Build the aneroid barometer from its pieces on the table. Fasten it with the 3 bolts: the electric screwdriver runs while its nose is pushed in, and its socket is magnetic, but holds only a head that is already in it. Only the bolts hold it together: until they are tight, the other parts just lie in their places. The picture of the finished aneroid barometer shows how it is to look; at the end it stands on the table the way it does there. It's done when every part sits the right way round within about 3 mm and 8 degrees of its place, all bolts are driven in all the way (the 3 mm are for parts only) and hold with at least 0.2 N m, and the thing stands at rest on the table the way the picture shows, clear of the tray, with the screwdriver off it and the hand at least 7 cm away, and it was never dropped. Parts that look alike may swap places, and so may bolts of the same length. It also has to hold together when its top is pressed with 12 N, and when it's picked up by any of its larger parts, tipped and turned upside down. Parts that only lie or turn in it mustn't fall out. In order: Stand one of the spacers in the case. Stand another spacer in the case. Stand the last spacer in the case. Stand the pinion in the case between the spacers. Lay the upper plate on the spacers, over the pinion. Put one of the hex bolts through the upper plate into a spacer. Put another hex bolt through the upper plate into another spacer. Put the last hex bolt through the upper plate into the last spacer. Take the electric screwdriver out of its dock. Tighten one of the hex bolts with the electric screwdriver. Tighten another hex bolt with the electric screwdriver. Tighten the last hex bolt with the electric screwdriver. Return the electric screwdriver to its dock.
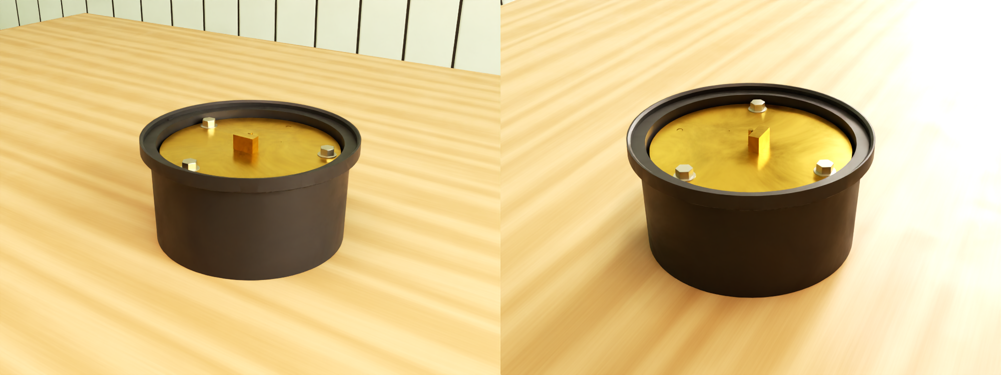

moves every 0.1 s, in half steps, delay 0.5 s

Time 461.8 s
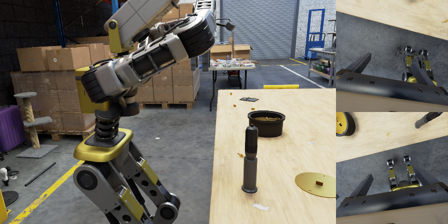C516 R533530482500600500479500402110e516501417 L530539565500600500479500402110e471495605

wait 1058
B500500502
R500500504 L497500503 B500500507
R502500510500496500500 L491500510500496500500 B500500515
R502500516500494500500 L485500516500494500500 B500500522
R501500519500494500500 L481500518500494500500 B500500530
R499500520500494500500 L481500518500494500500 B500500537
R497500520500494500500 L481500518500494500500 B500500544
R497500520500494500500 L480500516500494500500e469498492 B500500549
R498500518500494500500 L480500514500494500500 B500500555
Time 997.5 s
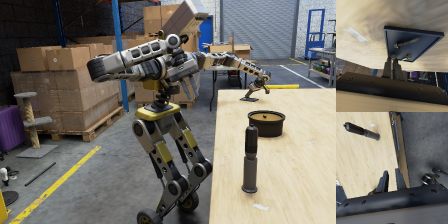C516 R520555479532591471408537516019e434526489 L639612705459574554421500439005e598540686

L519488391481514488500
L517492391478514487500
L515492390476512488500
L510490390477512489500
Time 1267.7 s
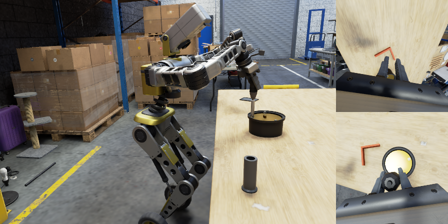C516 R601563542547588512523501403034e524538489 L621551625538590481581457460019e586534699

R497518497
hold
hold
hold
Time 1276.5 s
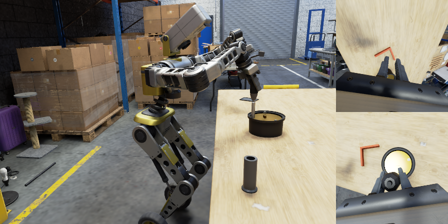C516 R601564541548587511523500403034e524540489 L621551625538590481581457460019e586534698

hold
hold
hold
hold
hold
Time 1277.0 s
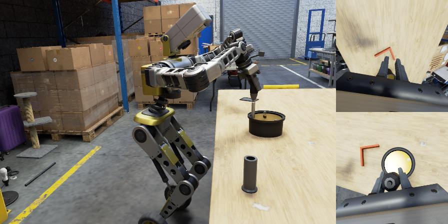C516 R601564541548587511523500403034e524540489 L621551625538590481581457460019e586534698

hold
hold
hold
hold
hold
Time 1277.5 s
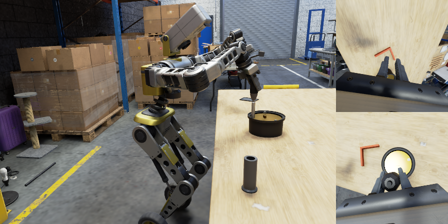C516 R601564541548587511523500403034e524540489 L621551625538590481581457460019e586534698

hold
hold
hold
hold
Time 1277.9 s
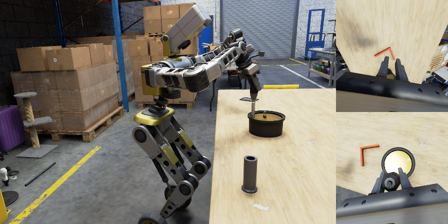C516 R601564541548587511523500403034e524540489 L621551625538590481581457460019e586534698

hold
hold
hold
hold
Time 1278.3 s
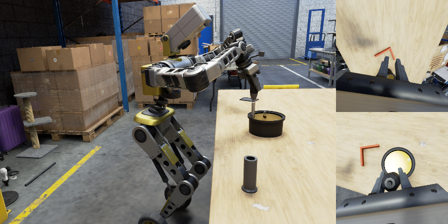C516 R601564541548587512523500403034e524540489 L621551625538590481581457460019e586534698

hold
hold
hold
hold
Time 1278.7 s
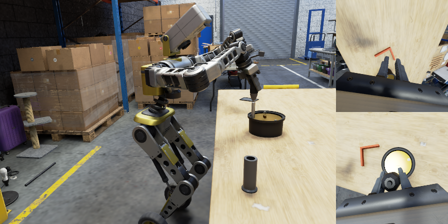C516 R601564541548587511523500403034e524540489 L621551625538590481581457460019e586534698

hold
hold
hold
hold
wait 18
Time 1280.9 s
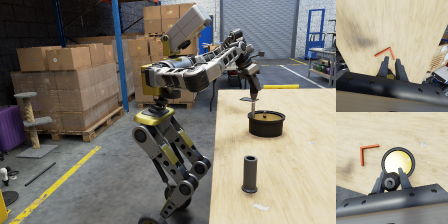C516 R601564541548587511523500403034e524540489 L621551625538590481581457460019e586534698

hold
hold
hold
hold
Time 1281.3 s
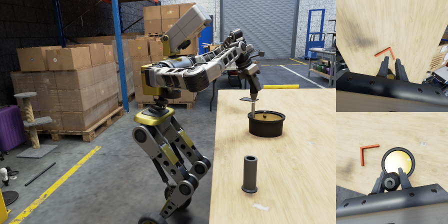C516 R601564541548587511523500403034e524540489 L621551625538590481581457460019e586534698

hold
hold
hold
hold
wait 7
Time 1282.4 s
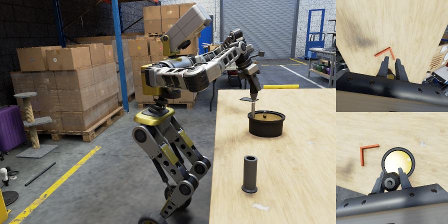C516 R601564541548587511523500403034e524540489 L621551625538590481581457460019e586534698

hold
hold
hold
R497510499
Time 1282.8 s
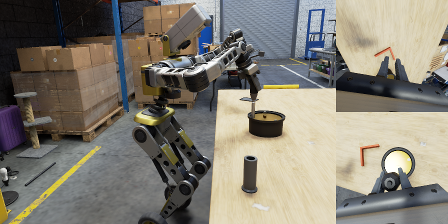C516 R601564541548587511523500403034e524540489 L621551625538590481581457460019e586534698

R497512499
R497514499
R497514499
R497514499
R497514499
R497514499
R497516499
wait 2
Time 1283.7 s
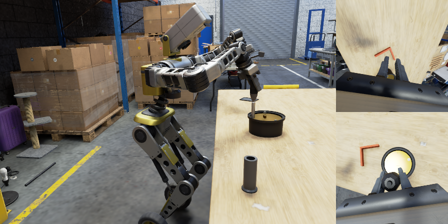C516 R601565541548587511523500403034e524540489 L621551625538590481581457460019e586534698

hold
hold
hold
hold
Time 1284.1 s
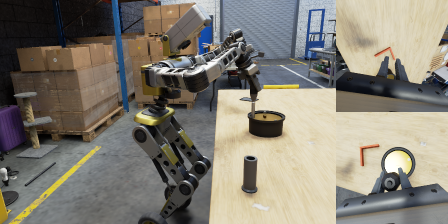C516 R601565541548587511523500403034e524540489 L621551625538590481581457460019e586534698

hold
hold
hold
hold
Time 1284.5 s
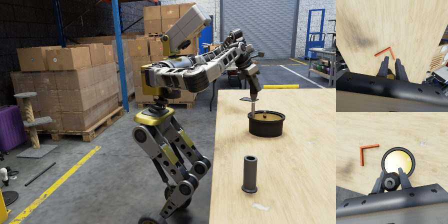C516 R601565541548587511523500403034e524540489 L621551625538590481581457460019e586534698

hold
hold
hold
Re505512502
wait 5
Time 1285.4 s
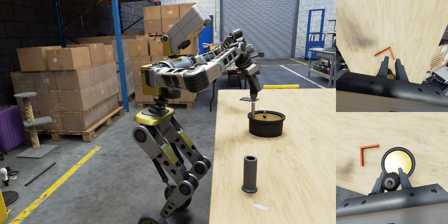C516 R601565541548587511523500403034e524540489 L621551625538590481581457460019e586534698

R499510498
R499502498
R497494499
R497488499
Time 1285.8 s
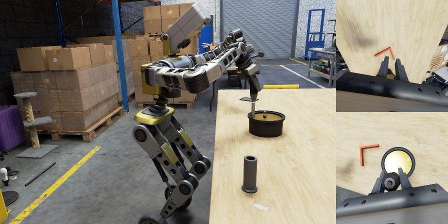C516 R601565541548587511523500403034e525541489 L621551625538590481581457460019e586534699

R497482499
R496474500
R496474500
R501478502
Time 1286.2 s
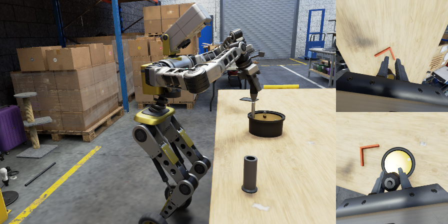C516 R601564541547587511523500403034e525541489 L621551625538590481581457460019e586534699

R501486502
hold
R499498498
R499498498
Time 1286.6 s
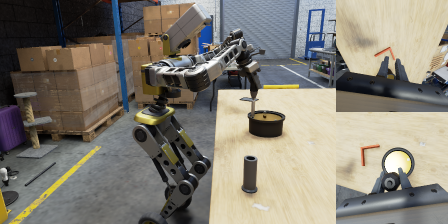C516 R601561541546588511523500403034e525539489 L621551625538590481581457460019e586534699

hold
hold
hold
hold
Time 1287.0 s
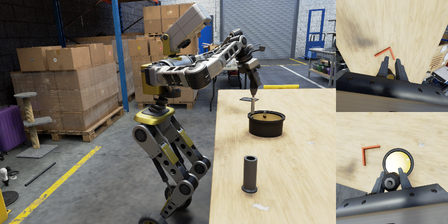C516 R601559541546588511523500403034e526537490 L621551625538590481581457460019e586534699

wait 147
R501498502
R511498507500506500500
R524498512500514500500
R541498523500522500500
R557498532500530500500
R564498536500534500500
R562496535500534500500
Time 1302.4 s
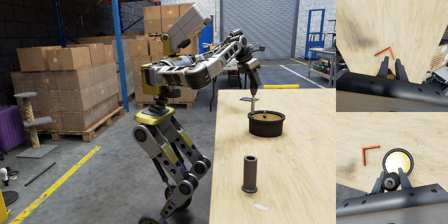C516 R601559541546588511523500403034e526537490 L621551625538590481581457460019e586534699

R548496525500526500500
R532496516499518498500
R515498507
hold
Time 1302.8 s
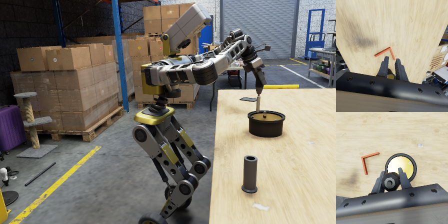C516 R611559546547588502505500400034e534535497 L621551625538590481581457460019e586534699

hold
hold
hold
hold
